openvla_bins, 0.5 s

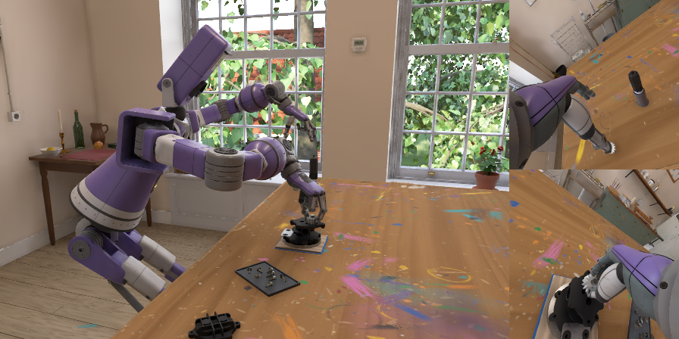R 171 143 1206, 3 99 14, 79 7 -62, 15, tips 15 32 124, 23 62 125, 7 61 125, -10 43 56. L 181 -129 1671, 1 98 22, -96 -5 26, 96, tips 15 11 123, 24 -102 125, 6 -104 125, -10 -40 65. Base. Camera 1256, -1 -97 -22

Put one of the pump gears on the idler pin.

128 128 128 128 128 128 72 128 117 130 128 136 129 128 137 129 128 128 129 128 128 128 128 128 128 255 128 128 128 128 128 128 128 128 128 128 128 128 128 128 128
